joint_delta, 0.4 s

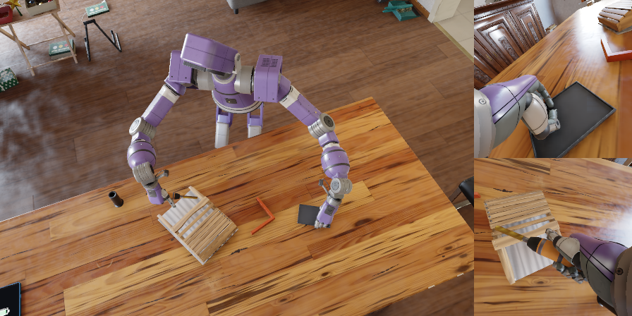R joints 84 34 -42 81 61 -104 28, 536 -204 919, -56 7 -83, 83 9 -55, 0, tips 66 96 78, 21 32 75, 5 28 62, -11 27 53. L joints 41 52 -7 63 84 -57 -37, 498 469 761, -4 -20 -98, -98 21 0, 1, tips 18 -35 106, 18 -59 108, 7 -43 74, -10 -40 66. Torso joints 419. Base. Camera 1213 343 2397, -51 -15 -84, -18 98 -7

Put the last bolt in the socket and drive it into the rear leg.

R500500501501500500500500t498500502i500500494m501502497r500502498 L502497500493500501493499t500496500i501505500m500500500r500500500 B500500500
